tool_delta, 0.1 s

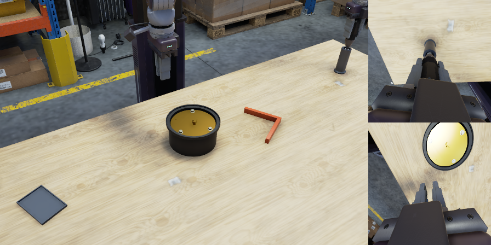R -60 526 904, -1 100 1, 46 2 -89, 16. L 659 586 1315, 1 100 0, -96 1 -30, 34. Base. Camera 1517, 0 62 79, 100 0 0

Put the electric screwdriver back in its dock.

R500500500500500500500 L500500505500501500490 B500500500
